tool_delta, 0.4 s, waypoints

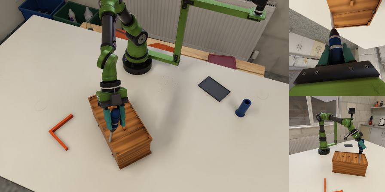R -93 724 393, 10 76 -64, 89 22 40, 38. Camera 1014, 1 82 58, 100 -1 0

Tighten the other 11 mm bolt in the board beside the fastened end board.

R502524499515499488490
